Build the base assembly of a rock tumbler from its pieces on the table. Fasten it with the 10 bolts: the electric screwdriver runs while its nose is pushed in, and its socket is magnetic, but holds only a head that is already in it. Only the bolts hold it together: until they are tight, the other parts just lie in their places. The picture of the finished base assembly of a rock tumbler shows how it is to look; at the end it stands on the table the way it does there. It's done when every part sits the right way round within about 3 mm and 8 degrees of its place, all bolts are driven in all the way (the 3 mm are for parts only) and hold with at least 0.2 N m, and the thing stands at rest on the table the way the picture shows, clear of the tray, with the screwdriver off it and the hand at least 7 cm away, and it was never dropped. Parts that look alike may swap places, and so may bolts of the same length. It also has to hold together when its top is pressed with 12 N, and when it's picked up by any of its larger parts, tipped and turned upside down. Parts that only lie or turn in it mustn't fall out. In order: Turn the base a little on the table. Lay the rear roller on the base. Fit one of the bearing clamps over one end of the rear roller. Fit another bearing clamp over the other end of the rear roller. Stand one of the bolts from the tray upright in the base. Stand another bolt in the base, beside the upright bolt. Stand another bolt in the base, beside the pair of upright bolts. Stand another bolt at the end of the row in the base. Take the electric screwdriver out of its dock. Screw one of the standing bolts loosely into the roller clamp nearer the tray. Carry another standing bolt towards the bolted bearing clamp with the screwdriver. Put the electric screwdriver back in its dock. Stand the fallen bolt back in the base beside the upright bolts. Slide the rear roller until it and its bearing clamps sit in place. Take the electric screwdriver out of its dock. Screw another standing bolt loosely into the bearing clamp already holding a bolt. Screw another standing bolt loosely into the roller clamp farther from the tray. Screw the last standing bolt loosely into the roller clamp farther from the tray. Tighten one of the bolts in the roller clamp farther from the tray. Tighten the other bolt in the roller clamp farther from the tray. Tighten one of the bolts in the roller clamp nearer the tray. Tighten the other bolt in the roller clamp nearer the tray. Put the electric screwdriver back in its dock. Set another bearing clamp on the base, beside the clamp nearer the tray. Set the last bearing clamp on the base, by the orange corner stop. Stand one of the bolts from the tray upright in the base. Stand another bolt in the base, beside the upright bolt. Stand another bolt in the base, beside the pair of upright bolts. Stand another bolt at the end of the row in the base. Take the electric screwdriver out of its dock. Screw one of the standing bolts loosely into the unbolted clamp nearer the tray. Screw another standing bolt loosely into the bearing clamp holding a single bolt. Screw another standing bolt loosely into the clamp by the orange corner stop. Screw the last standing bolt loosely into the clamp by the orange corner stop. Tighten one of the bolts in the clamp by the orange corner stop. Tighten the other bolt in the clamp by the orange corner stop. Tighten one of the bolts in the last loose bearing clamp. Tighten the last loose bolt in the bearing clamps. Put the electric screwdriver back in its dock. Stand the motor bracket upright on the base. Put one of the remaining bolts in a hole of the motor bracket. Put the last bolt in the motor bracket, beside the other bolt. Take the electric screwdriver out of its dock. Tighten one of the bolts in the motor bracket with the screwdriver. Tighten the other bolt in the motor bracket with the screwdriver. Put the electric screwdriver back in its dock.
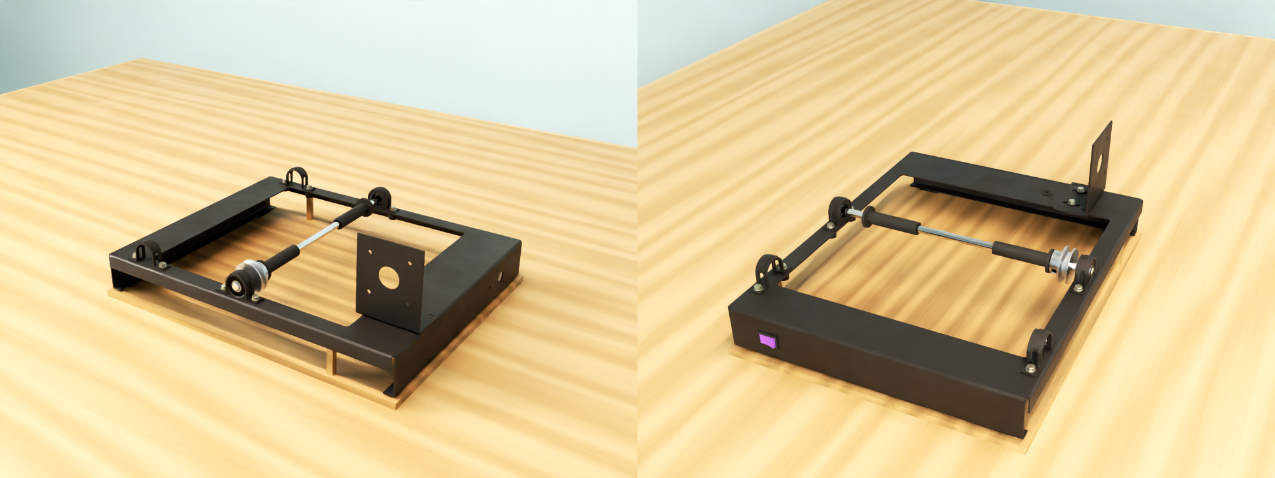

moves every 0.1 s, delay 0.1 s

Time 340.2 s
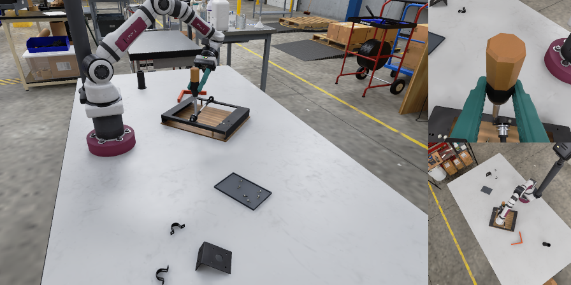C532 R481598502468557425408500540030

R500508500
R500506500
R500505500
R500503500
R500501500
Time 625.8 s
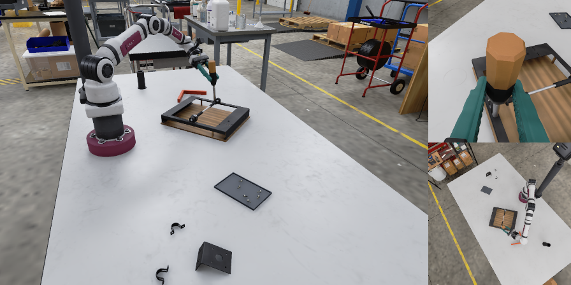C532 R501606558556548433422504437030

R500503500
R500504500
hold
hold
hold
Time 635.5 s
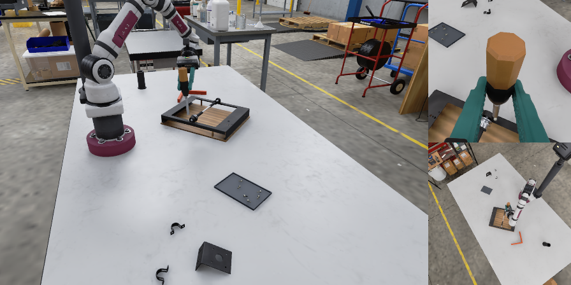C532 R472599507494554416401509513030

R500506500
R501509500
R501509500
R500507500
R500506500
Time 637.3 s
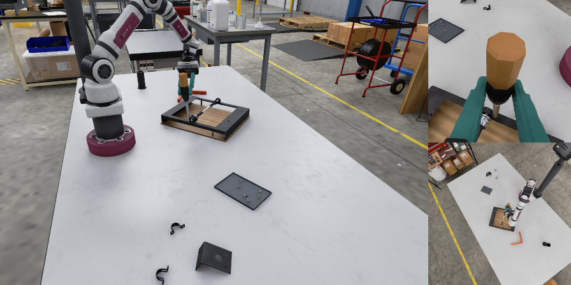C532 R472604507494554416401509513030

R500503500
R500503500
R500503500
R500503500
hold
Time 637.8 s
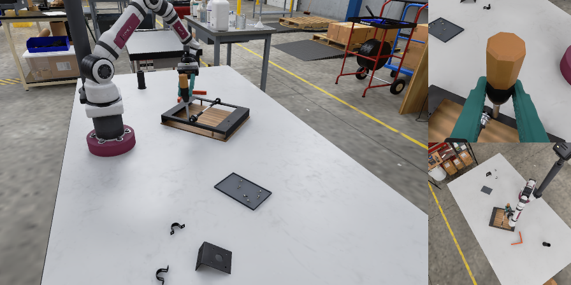C532 R472605507494554416401510513030

hold
hold
R500502500
hold
R500502500
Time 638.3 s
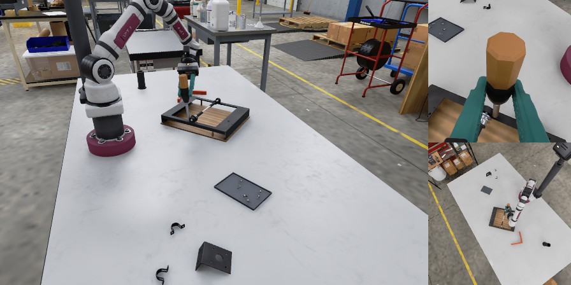C532 R472606507494554416401510513030

hold
R500503500
hold
hold
hold
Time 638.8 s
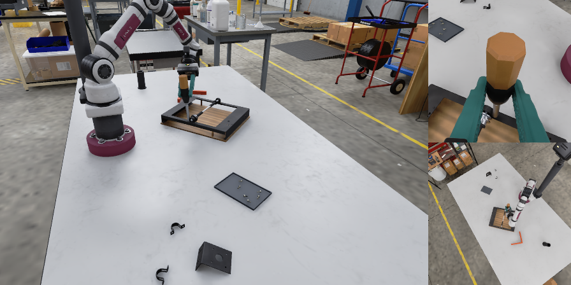C532 R472606507494554416401510513030

hold
R500503499
hold
hold
R500502500
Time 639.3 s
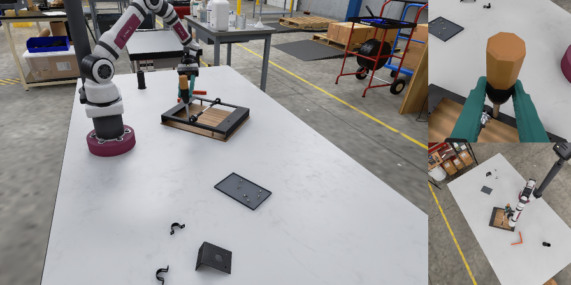C532 R472606507494554416401510513030

hold
hold
R500503500
hold
hold
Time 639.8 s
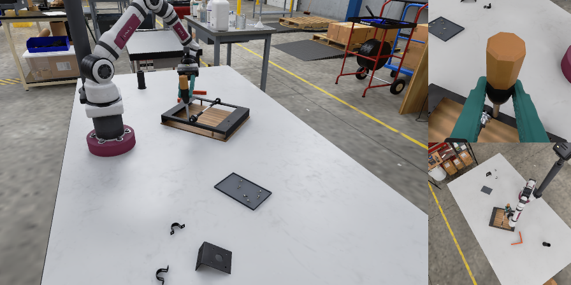C532 R472607507494554416401510513030

hold
hold
hold
R500503499
hold
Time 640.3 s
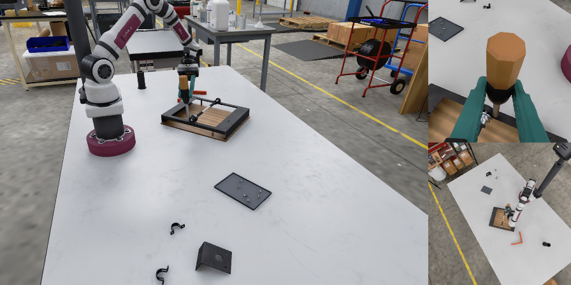C532 R472607507494554416401510513030

hold
hold
hold
hold
hold
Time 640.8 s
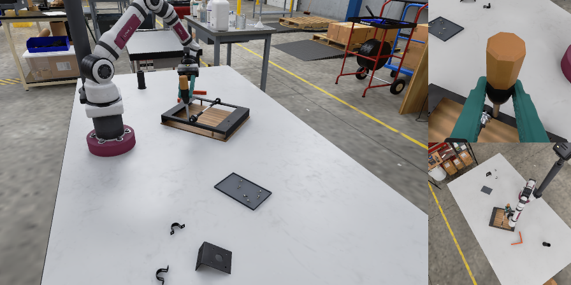C532 R472607507494554416401510513030

hold
hold
hold
hold
hold
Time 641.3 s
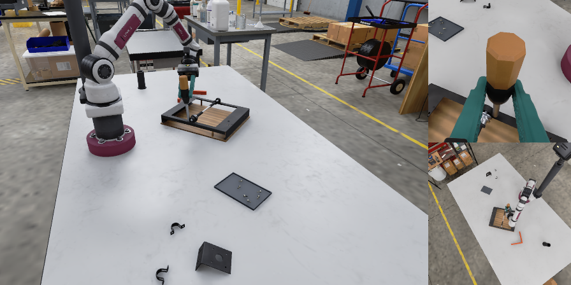C532 R472607507494554416401510513030

hold
R500501500
R500498499
R500497499
R500498500
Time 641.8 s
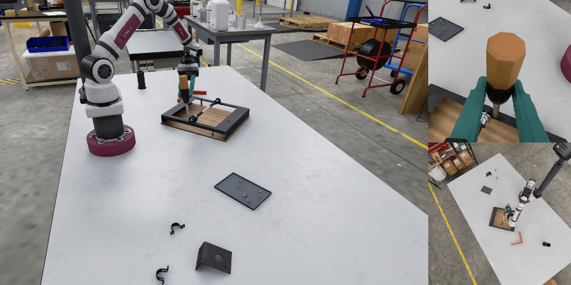C532 R472606507494554416401510513030

R497499502498500498500
R494500504497500494500
R491500504496501492500
R491501505496501492500
R492501505495500492500
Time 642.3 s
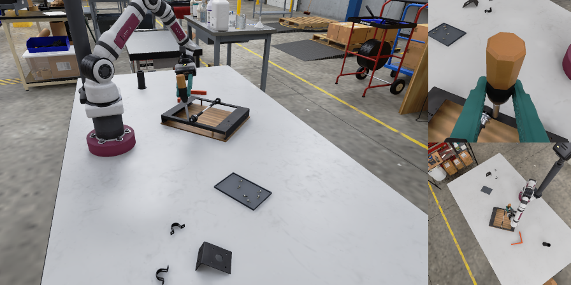C532 R470606508498551414402518513030

R492501505495501492500
R492502504496501492500
R492502504496500492500
R493499503497500494500
R496495502
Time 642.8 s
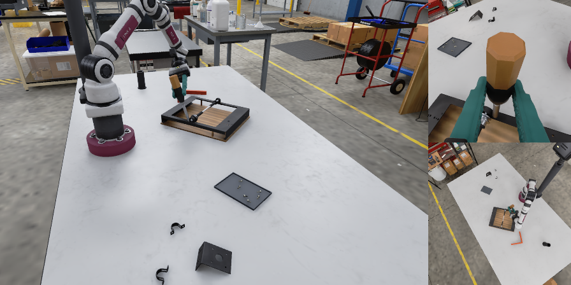C532 R465607510506543410407534510030

R498495501
hold
R500499500
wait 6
R500499500
R500494501
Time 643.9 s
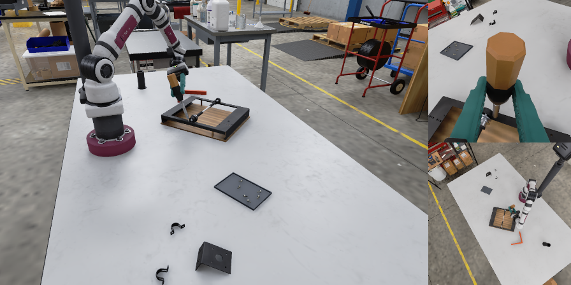C532 R464606511507542409407537510030

R500488500501501501500
R505483498503502504500
R510481494505502506500
R515482492506503509500
R519485490507503511500
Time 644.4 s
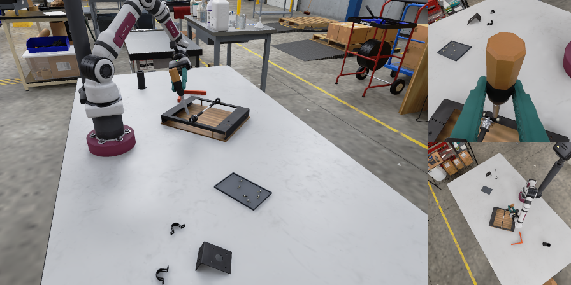C532 R466600510503545411406532513030

R523491488508502513500
R524496487508501513500
R523501487506500513500
R521505488505499512500
R518508490504499511500
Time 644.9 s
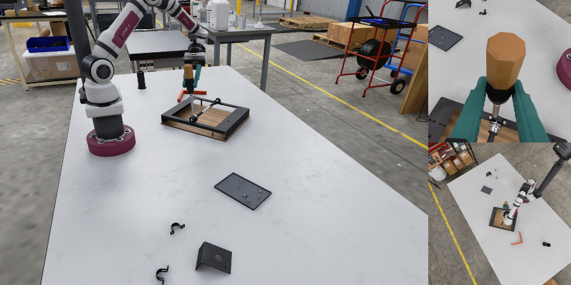C532 R478595504486557419402505521030

R513509492503499509500
R507506496502499505500
R503502499
hold
R500500500
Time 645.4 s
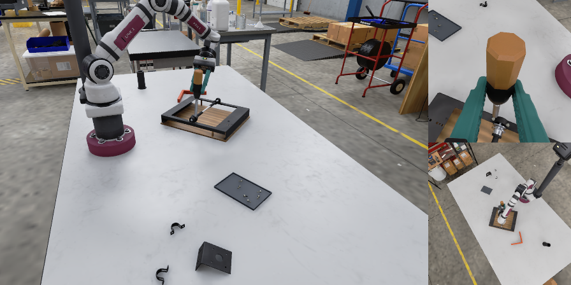C532 R484599500479559422402491520030

hold
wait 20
R500502500
R500507500
R500510501
R500509501
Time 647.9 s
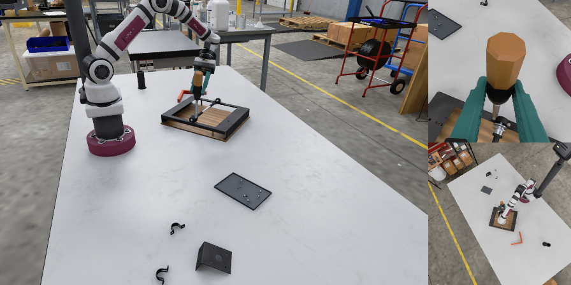C532 R484601500479559422402491520030

R500506501
R500505500
R500503500
R500501500
hold
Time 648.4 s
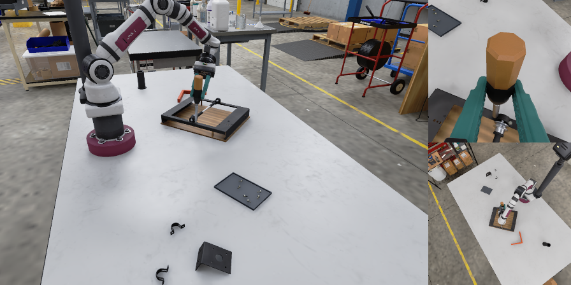C532 R484604500479559422402491520030

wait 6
R500500500
R500501500
R500502500
R500502500
R500502500
hold
